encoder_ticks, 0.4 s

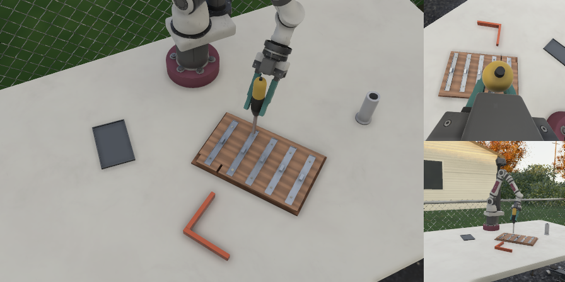R joints -32 17 130 -72 56 117, 337 35 161, 36 -50 -78, -81 -58 0, 32. Camera 942 -367 1071, -51 23 -83, 42 91 0
1681,2236,3526,1234,2680,3380,32

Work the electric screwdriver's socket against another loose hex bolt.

1681,2235,3526,1236,2681,3377,0
